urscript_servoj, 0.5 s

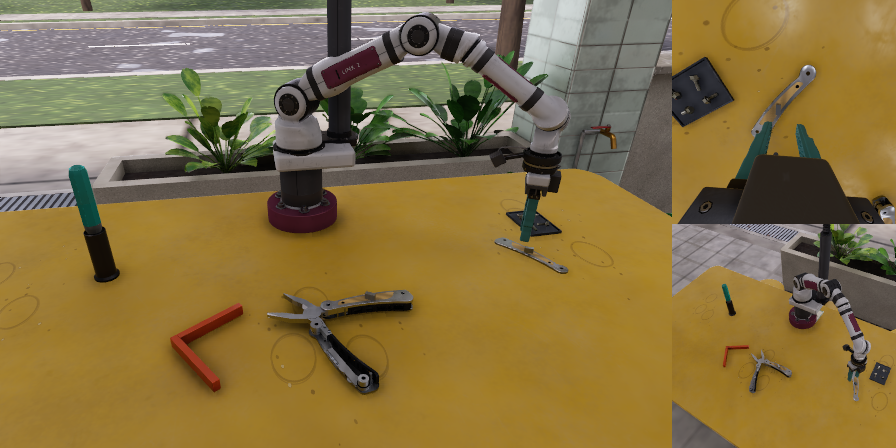R joints -59 55 68 -19 66 -19, 262 439 61, 0 -1 -100, 87 -49 0, 34. Camera 1041 -95 548, -87 15 -48, 17 99 0
servoj([-1.0341, 0.9686, 1.1926, -0.3245, 1.1570, -0.3363])
rq_move(146)

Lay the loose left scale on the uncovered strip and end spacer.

servoj([-1.0533, 1.0133, 1.1235, -0.3229, 1.1742, -0.3276])
